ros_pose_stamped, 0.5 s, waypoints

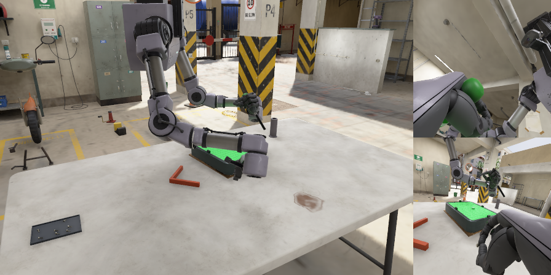R 354 -337 93, -37 39 -85, 30 91 28, 0, tips 16 41 108, 21 51 109, 5 44 66, -12 42 58, -27 39 53. L 367 4 299, -74 -66 15, -51 40 -77, 0, tips 15 -23 124, 19 -30 116, 5 -44 77, -11 -39 75, -27 -37 73. Base. Camera 319 -1346 641, -7 93 -37, 100 7 -1
right_pose: {position: {x: 0.3544, y: -0.3365, z: 0.0931}, orientation: {x: -0.118, y: -0.953, z: -0.176, w: 0.215}}
right_gripper: {position: 0.0000}
right_thumb: {thumb_x: 0.0155, thumb_y: 0.0407, thumb_z: 0.1077}
right_index: {index_x: 0.0212, index_y: 0.0508, index_z: 0.1091}
right_middle: {middle_x: 0.0050, middle_y: 0.0440, middle_z: 0.0659}
right_ring: {ring_x: -0.0116, ring_y: 0.0419, ring_z: 0.0581}
right_little: {little_x: -0.0275, little_y: 0.0390, little_z: 0.0534}
left_pose: {position: {x: 0.3671, y: 0.0038, z: 0.2993}, orientation: {x: -0.051, y: -0.651, z: 0.547, w: 0.524}}
left_gripper: {position: 0.0000}
left_thumb: {thumb_x: 0.0149, thumb_y: -0.0230, thumb_z: 0.1235}
left_index: {index_x: 0.0190, index_y: -0.0298, index_z: 0.1156}
left_middle: {middle_x: 0.0050, middle_y: -0.0435, middle_z: 0.0769}
left_ring: {ring_x: -0.0111, ring_y: -0.0394, ring_z: 0.0751}
left_little: {little_x: -0.0266, little_y: -0.0365, little_z: 0.0729}
base: {forward: 0.0000, left: 0.0000, turn_left: 0.000}

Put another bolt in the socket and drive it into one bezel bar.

right_pose: {position: {x: 0.4068, y: -0.2625, z: 0.1105}, orientation: {x: -0.246, y: -0.886, z: -0.256, w: 0.298}}
right_gripper: {position: 0.0002}
right_thumb: {thumb_x: 0.0165, thumb_y: 0.0432, thumb_z: 0.1068}
right_index: {index_x: 0.0212, index_y: 0.0473, index_z: 0.1066}
right_middle: {middle_x: 0.0050, middle_y: 0.0440, middle_z: 0.0658}
right_ring: {ring_x: -0.0114, ring_y: 0.0411, ring_z: 0.0586}
right_little: {little_x: -0.0272, little_y: 0.0388, little_z: 0.0537}
left_pose: {position: {x: 0.3699, y: -0.0026, z: 0.2980}, orientation: {x: -0.057, y: -0.658, z: 0.544, w: 0.518}}
left_thumb: {thumb_x: 0.0179, thumb_y: -0.0393, thumb_z: 0.1204}
left_index: {index_x: 0.0181, index_y: -0.0133, index_z: 0.1010}
left_middle: {middle_x: 0.0050, middle_y: -0.0433, middle_z: 0.0741}
left_ring: {ring_x: -0.0110, ring_y: -0.0406, ring_z: 0.0658}
left_little: {little_x: -0.0267, little_y: -0.0373, little_z: 0.0589}
